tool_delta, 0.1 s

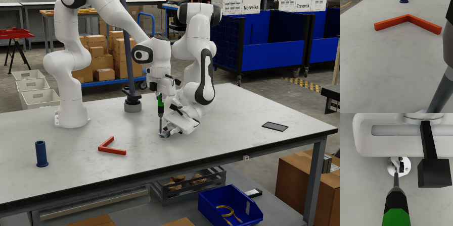R -38 555 1748, -1 100 -1, 55 0 -83, 27. L 2 709 1731, -77 39 -51, -55 0 84, 40. Camera 749, 0 34 94, 100 -1 0

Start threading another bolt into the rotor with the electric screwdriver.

R500500502500500500473 L498500501500500500500
